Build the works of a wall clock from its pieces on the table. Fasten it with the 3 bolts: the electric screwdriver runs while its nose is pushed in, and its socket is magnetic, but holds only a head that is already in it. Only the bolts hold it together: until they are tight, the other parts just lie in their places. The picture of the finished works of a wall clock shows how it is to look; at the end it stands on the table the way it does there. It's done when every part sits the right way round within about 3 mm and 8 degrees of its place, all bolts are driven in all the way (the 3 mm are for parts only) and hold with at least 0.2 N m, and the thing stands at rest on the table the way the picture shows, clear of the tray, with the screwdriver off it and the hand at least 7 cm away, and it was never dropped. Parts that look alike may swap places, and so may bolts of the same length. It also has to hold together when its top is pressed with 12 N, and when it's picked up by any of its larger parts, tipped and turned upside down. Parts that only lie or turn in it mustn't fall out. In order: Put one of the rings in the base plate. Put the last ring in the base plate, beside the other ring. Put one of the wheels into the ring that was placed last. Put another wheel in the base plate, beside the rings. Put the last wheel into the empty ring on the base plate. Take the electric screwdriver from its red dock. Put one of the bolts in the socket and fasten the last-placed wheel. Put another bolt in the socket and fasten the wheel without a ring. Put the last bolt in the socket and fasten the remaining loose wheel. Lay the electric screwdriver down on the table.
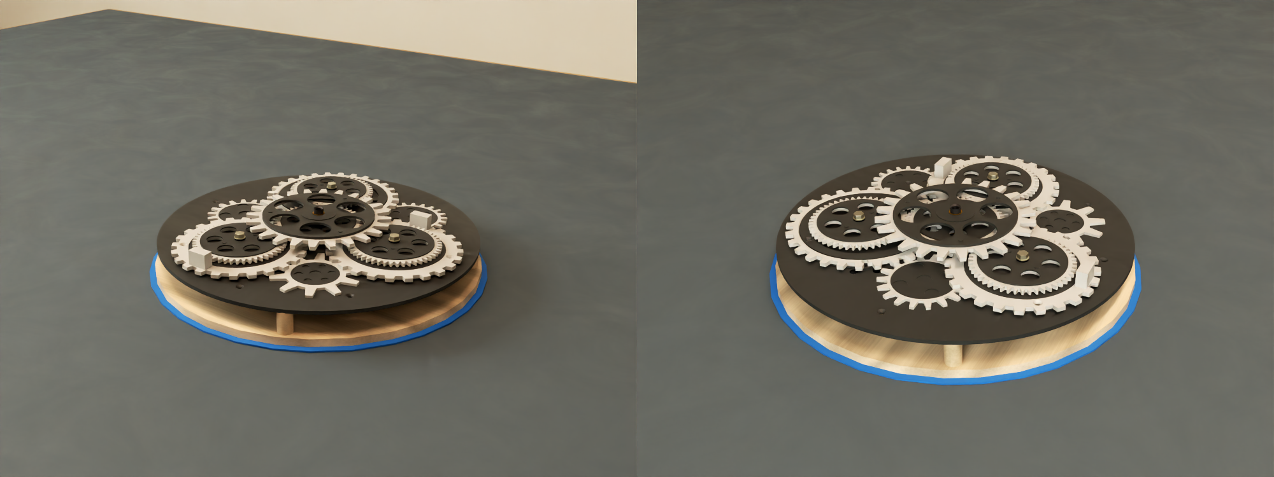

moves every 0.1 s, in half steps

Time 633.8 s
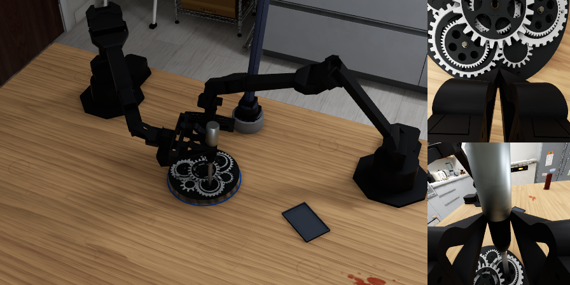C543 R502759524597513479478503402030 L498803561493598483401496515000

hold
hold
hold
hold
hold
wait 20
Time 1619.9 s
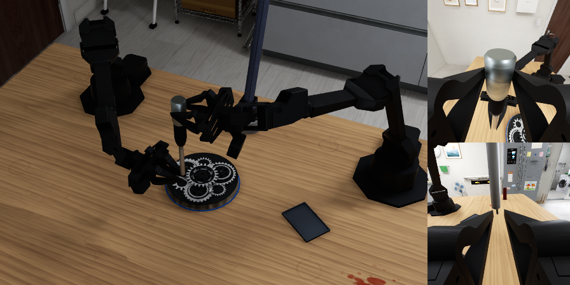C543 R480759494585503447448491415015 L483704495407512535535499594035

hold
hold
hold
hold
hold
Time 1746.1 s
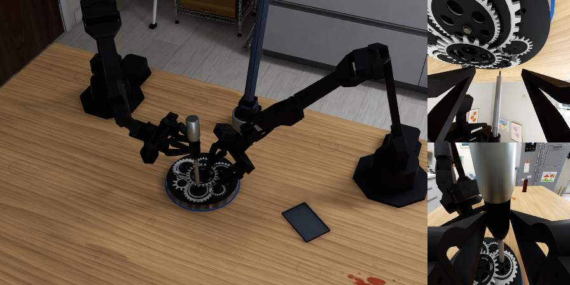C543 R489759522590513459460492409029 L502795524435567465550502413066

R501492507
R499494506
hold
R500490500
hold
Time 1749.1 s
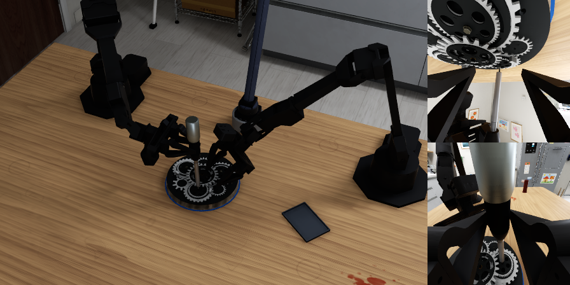C543 R489761523590512459460491409029 L502795524435567465550502413066

hold
hold
hold
hold
hold
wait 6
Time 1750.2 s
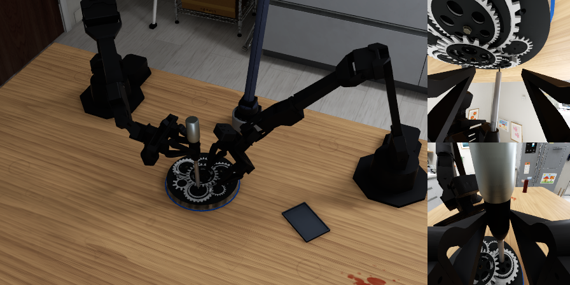C543 R489761523590512459460491409029 L502795524435567465550502413066

hold
hold
hold
hold
hold
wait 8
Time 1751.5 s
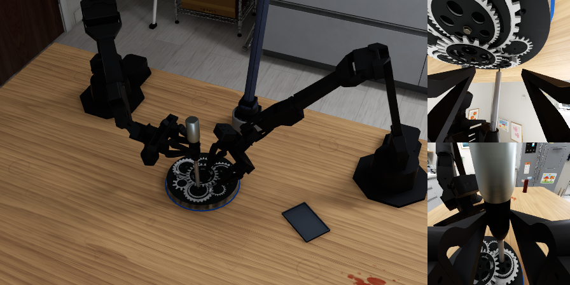C543 R489761523590512459460491409029 L502795524435567465550502413066

hold
hold
hold
hold
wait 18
R500482500
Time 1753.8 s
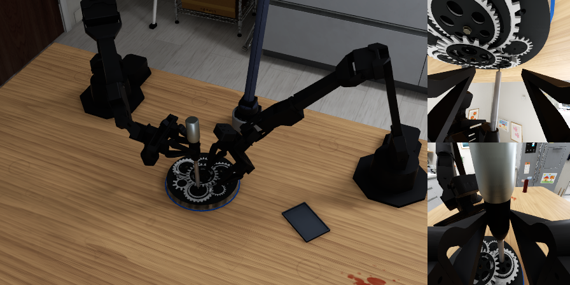C543 R489761523590512459460491409029 L502795524435567465550502413066

hold
R500486497
R499488498
R500490500
R500490500
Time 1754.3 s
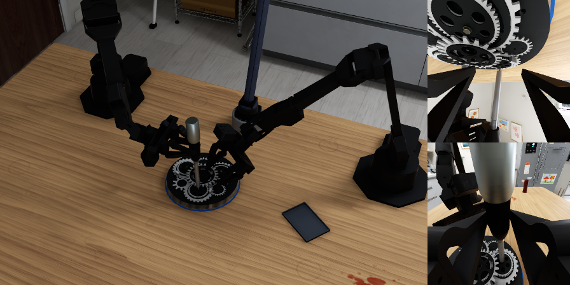C543 R489762523590512459460491409029 L502795524435567465550502413066

R497492500
R497492500
R497490500
R497488500
hold
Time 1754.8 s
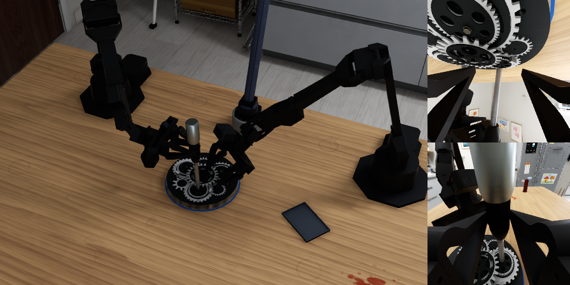C543 R489763523590512459460491409029 L502795524435567465550502413066

R499486498
hold
hold
hold
hold
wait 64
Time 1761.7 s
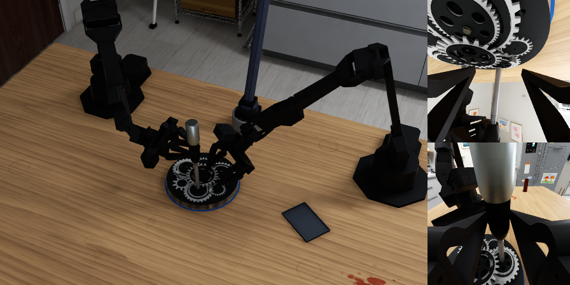C543 R489764523590512459460491409029 L502795524435567465550502413066

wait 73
R499486498
R497490500499500498500
R497496500
R496502498500502500500
R496508498501502502500
R496512498
R496520498502502503500
R496524498504500505500
R494530499505500506500
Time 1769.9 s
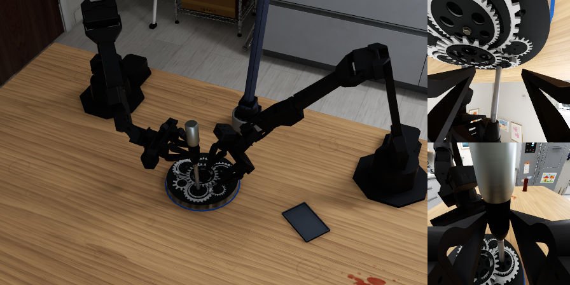C543 R489765523590512459460491409029 L502795524435567465550502413066

R496532501
R496534501507502505500
R496540501508502507500
R496542501
hold
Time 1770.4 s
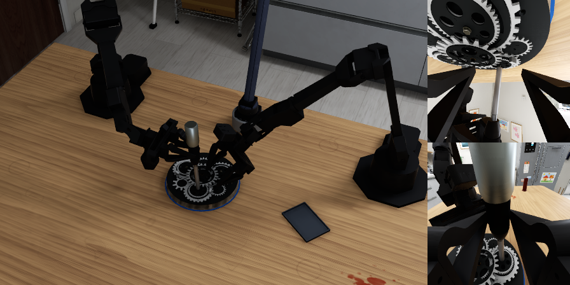C543 R489765522590512458459491409030 L502795524435567465550502413066

hold
hold
hold
R495540504508500507500
hold
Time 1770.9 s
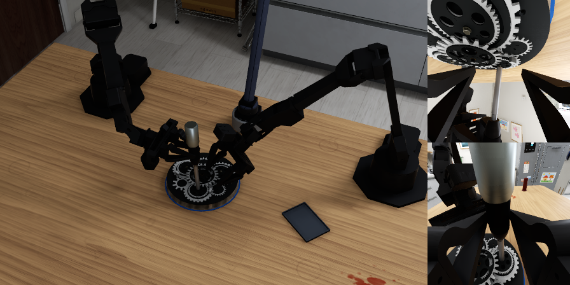C543 R489765522590512458459492409029 L502795524435567465550502413066

hold
hold
hold
hold
R495540504
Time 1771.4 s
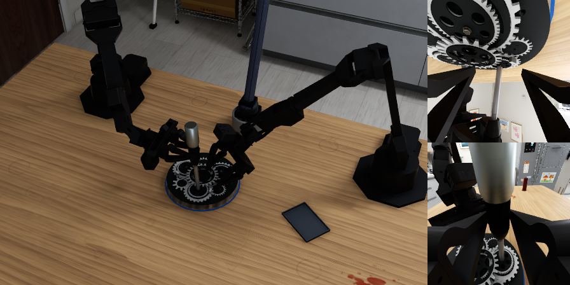C543 R489765522590512458459492409029 L502795524435567465550502413066

hold
R497540502
hold
R498540504
R498542504
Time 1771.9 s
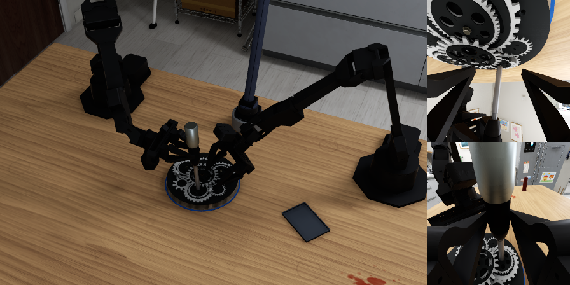C543 R489766522590512458459492409029 L502795524435567465550502413066

hold
hold
hold
hold
hold
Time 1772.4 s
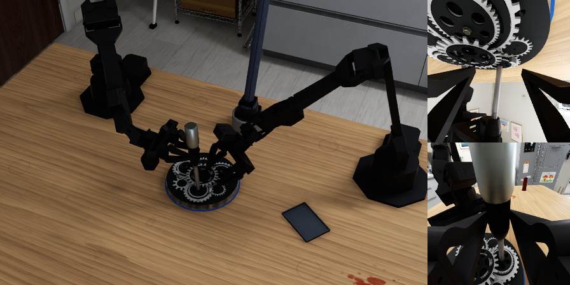C543 R489766522590512458459492409029 L502795524435567465550502413066

hold
hold
hold
R498540507
hold
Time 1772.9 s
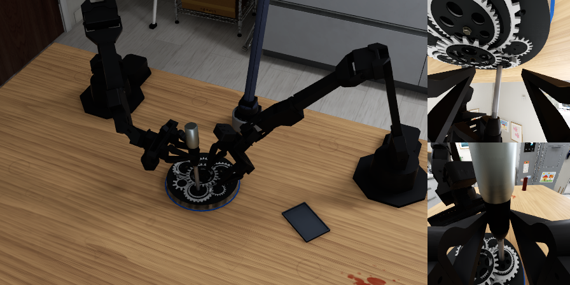C543 R489766522590512458459492409029 L502795524435567465550502413066

hold
hold
hold
hold
hold
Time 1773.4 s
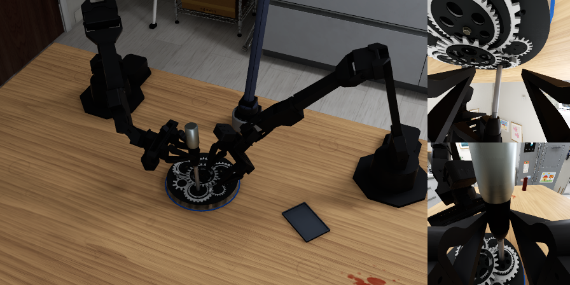C543 R489766522590512458459492409029 L502795524435567465550502413066

hold
hold
hold
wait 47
R497530502505498503500
R495516497506498498500
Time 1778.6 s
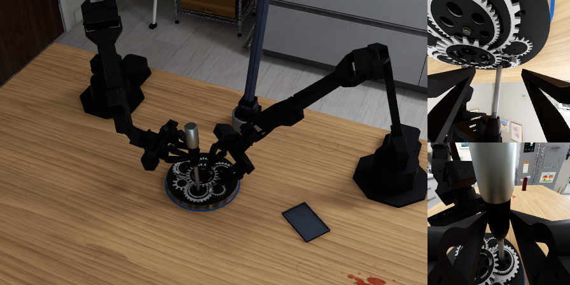C543 R488766522590512458458492409029 L502796524435567465550502413066

R490500487505498491500
R484484477508500481500
R480476472508500475500
R480476475507500477500
R484478480503500482500
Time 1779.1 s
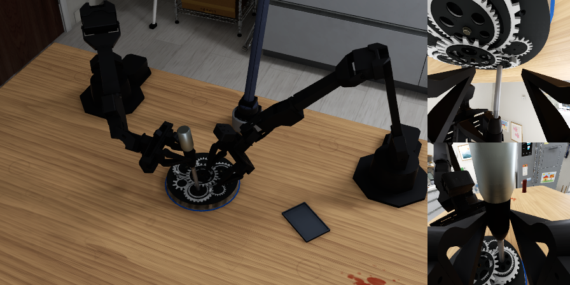C543 R485765520591505459459502409029 L502796524435567465550502413066

R489480483500500487500
hold
R497478490
hold
hold
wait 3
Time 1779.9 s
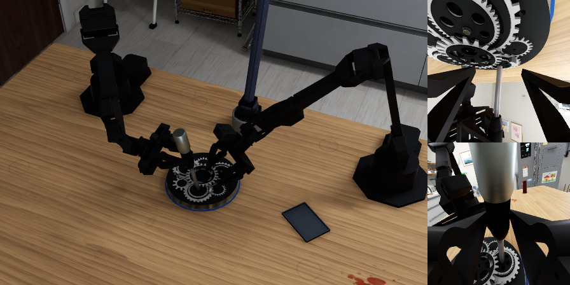C543 R484765519591503459459506409029 L502796524435567465550502413066

hold
R498478491
R493480488498502491500
R486482483502502486500
R476486476508500475500
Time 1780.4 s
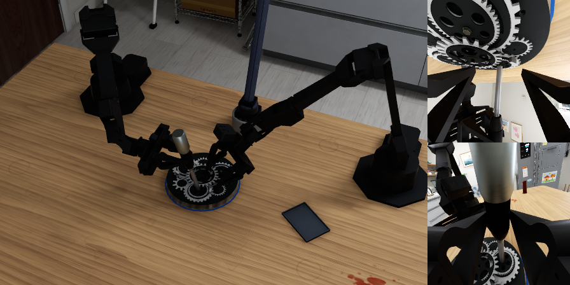C543 R483765518591501459459508409029 L502796524435567465550502413066

R467488468515500468500
R461492464518500462500
R458488464518500462500
R461460467511500466500
R464430475503498475500
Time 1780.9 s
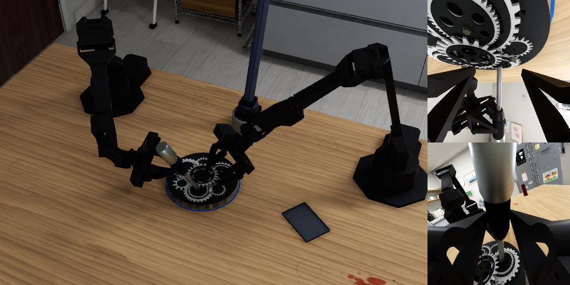C543 R477767513590489459463529412029 L502796524435567465550502413066

R471416480495500484500
R478418485
R485426491
hold
hold
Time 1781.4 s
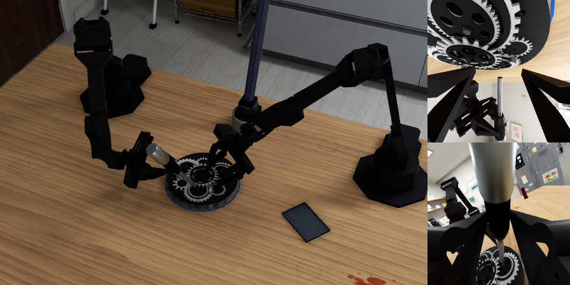C543 R473763510590485458465535413029 L502796524435568465550502413066

hold
hold
hold
hold
hold
hold
hold
hold
hold
hold
hold
hold
hold
hold
hold
hold
hold
R497436500
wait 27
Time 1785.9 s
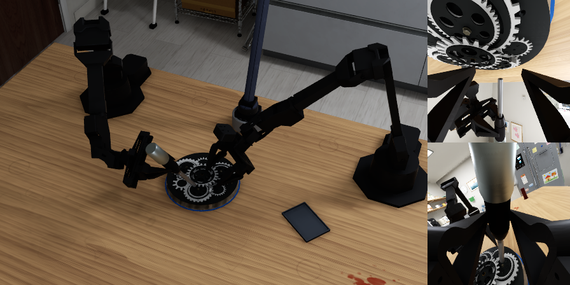C543 R473763510590485459465534413029 L502796524435568465550502413066

hold
hold
hold
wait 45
R499438508486496498500 L497464502499500506500
R498432517487490503500 L500444503499500508500
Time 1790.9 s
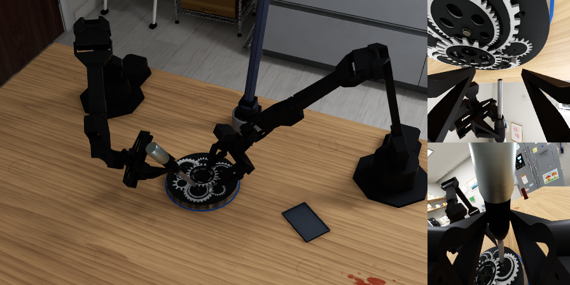C543 R473763510590486459466534412029 L503796524436568465550502413066

R494426541492480512500 L506424508
R489420563494468525500 L513406510502502512500
R474424582501462540500 L524400511
R454438593507462556500 L533402507502498509500
R430452592510468567500 L553406499503492507500
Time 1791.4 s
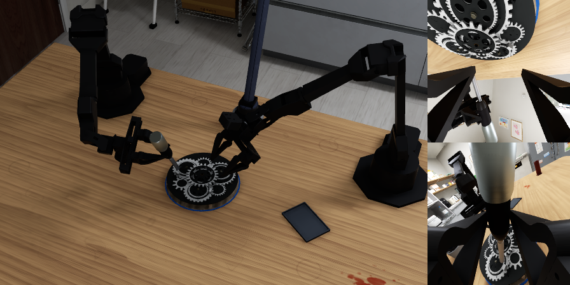C543 R469761523597511481478537410029 L507785525435568465549502413066

R411464584513476574500 L574416487505486506500
R395478576513488577500 L599430480507480505500
R384492567514498578500 L617446473505474503500
R380510558511506575500 L628460472505472503500
R377530547512510570500 L636468471504470502500
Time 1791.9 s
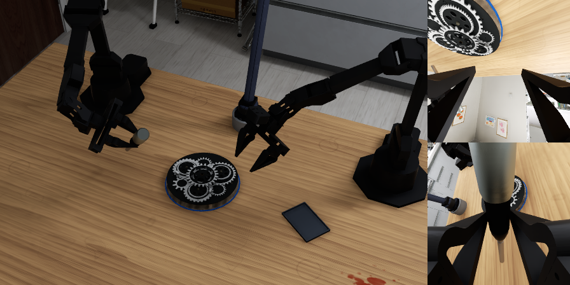C543 R449766537580560494464539415029 L527778521442570458562504421066

R377542542508512565500 L640476473504470502500
R378548536507512561500 L642482473504470502500
R379544535505512560500 L641492475504472502500
R379540535503510559500 L639500476503472500500
R375534536503510559500 L626508479503476500500
